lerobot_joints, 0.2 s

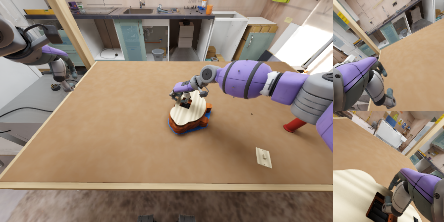R joints 110 33 -100 74 110 -37 -39, 613 -66 820, 6 5 -100, 40 91 7, 10, tips 17 29 107, 18 63 108, 6 44 69, -10 41 61. L joints 143 73 -99 126 68 -86 72, 481 295 1031, 0 0 -100, -94 -35 0, 24, tips 16 -20 106, 17 -74 108, 7 -44 74, -10 -40 66. Torso joints 380. Base. Head 0 50. Camera 179 0 1255, 64 0 -77, 0 -100 0
{"right_j1.pos": 110.4, "right_j2.pos": 33.0, "right_j3.pos": -99.5, "right_j4.pos": 73.7, "right_j5.pos": 109.8, "right_j6.pos": -37.1, "right_j7.pos": -39.4, "right_grip.pos": 10, "right_thumb_x.pos": 17.4, "right_thumb_y.pos": 28.7, "right_thumb_z.pos": 107.1, "right_index_x.pos": 18.0, "right_index_y.pos": 63.4, "right_index_z.pos": 108.2, "right_middle_x.pos": 6.1, "right_middle_y.pos": 43.6, "right_middle_z.pos": 68.5, "right_ring_x.pos": -9.8, "right_ring_y.pos": 41.4, "right_ring_z.pos": 60.5, "left_j1.pos": 143.3, "left_j2.pos": 73.4, "left_j3.pos": -98.7, "left_j4.pos": 126.1, "left_j5.pos": 68.1, "left_j6.pos": -85.9, "left_j7.pos": 72.2, "left_grip.pos": 25, "left_thumb_x.pos": 16.2, "left_thumb_y.pos": -20.2, "left_thumb_z.pos": 106.4, "left_index_x.pos": 16.5, "left_index_y.pos": -73.7, "left_index_z.pos": 107.6, "left_middle_x.pos": 6.6, "left_middle_y.pos": -43.8, "left_middle_z.pos": 73.7, "left_ring_x.pos": -9.8, "left_ring_y.pos": -40.4, "left_ring_z.pos": 65.7, "t1.pos": 380.4, "forward.pos": 0.0, "left.pos": 0.0, "turn_left.pos": 0.0, "pan.pos": 0.0, "tilt.pos": 49.9}

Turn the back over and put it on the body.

{"right_j1.pos": 111.2, "right_j2.pos": 32.3, "right_j3.pos": -101.3, "right_j4.pos": 74.0, "right_j5.pos": 107.4, "right_j6.pos": -36.7, "right_j7.pos": -37.1, "right_grip.pos": 0, "right_thumb_x.pos": 16.5, "right_thumb_y.pos": 32.4, "right_thumb_z.pos": 104.5, "right_index_x.pos": 18.7, "right_index_y.pos": 58.1, "right_index_z.pos": 105.8, "right_middle_x.pos": 6.1, "right_middle_y.pos": 43.6, "right_middle_z.pos": 67.8, "right_ring_x.pos": -9.8, "right_ring_y.pos": 41.4, "right_ring_z.pos": 60.6, "left_j1.pos": 143.3, "left_j2.pos": 73.4, "left_j3.pos": -98.7, "left_j4.pos": 126.1, "left_j5.pos": 68.1, "left_j6.pos": -85.9, "left_j7.pos": 72.2, "left_grip.pos": 24, "left_thumb_x.pos": 16.1, "left_thumb_y.pos": -20.1, "left_thumb_z.pos": 106.4, "left_index_x.pos": 16.5, "left_index_y.pos": -73.8, "left_index_z.pos": 107.6, "left_middle_x.pos": 6.6, "left_middle_y.pos": -43.9, "left_middle_z.pos": 73.3, "left_ring_x.pos": -9.8, "left_ring_y.pos": -40.4, "left_ring_z.pos": 65.8, "t1.pos": 380.5, "forward.pos": 0.0, "left.pos": -0.2, "turn_left.pos": 0.0, "pan.pos": 0.0, "tilt.pos": 49.9}
